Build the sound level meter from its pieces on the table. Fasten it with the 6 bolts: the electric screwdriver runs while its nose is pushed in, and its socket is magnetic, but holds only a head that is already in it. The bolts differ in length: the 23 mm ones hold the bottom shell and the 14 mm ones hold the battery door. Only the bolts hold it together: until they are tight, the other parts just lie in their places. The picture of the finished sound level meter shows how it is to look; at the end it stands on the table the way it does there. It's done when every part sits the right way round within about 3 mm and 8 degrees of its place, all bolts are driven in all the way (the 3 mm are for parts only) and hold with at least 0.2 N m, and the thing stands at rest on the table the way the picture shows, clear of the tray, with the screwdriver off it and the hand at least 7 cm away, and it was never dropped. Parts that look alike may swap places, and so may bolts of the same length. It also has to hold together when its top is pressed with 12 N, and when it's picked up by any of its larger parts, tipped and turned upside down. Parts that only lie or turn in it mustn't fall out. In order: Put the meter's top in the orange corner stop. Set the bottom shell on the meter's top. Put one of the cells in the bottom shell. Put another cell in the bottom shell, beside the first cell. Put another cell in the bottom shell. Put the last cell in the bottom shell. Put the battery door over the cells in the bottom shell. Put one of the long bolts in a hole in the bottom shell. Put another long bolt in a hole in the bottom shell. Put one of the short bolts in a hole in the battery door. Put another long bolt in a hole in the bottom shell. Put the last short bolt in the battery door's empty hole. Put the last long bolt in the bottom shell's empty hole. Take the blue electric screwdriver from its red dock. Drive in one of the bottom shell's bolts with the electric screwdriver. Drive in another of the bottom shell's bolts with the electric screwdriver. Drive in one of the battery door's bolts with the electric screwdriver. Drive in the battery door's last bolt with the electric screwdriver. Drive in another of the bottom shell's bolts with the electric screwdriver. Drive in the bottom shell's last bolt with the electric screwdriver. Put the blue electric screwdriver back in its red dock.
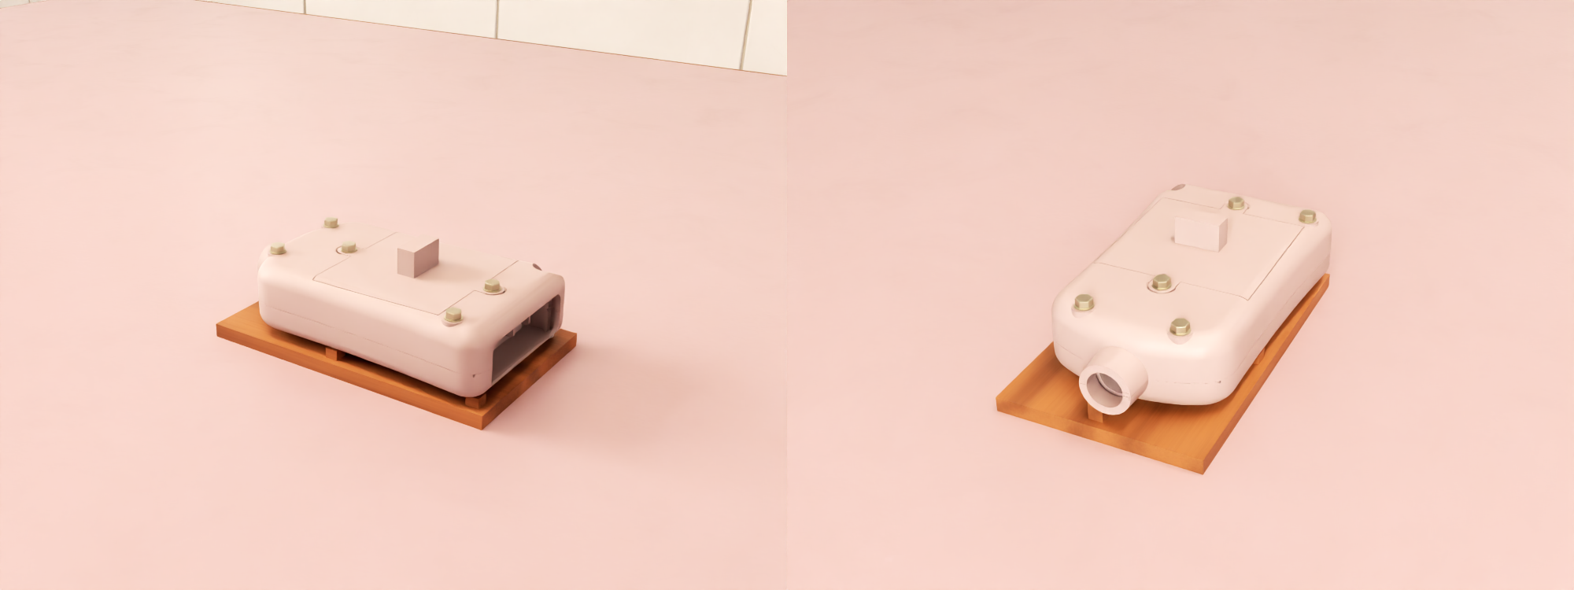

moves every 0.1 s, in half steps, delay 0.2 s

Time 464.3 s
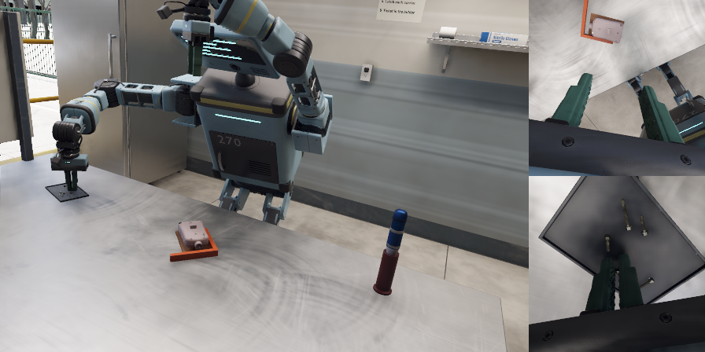C520 R339648569499600505403500477006e348570641 L456529511499600500461500592052e521511533

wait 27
R500496500
R500486500
R502470498
R507458495498498498500
R522454484497494493500
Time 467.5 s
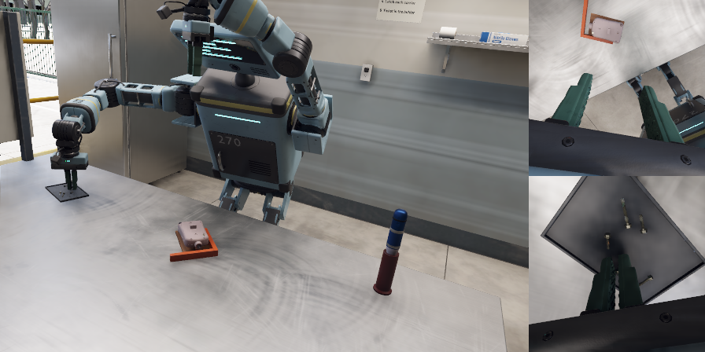C520 R340644569499600504403500477006e348570641 L456529511499600500461500592052e521511533

R537454473497490487500
R556460457496486481500
R573468446493482476500e494488462
R585476441489478473500 Le500500500
R587478439488478471500e496492454
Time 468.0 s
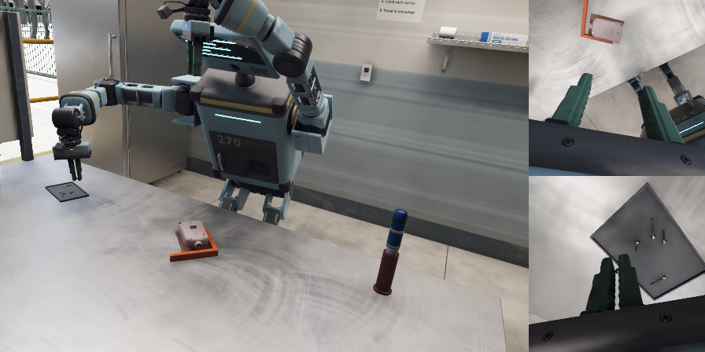C520 R354633559514599500408514464006e347568637 L456529511499600499461500592052e521511533

R589480440488478471500 Le498504502
R587478437486480470500e499492451
R589486440486480470500 Le496506501
R585482437482480471500e501496449
R589486440482480471500
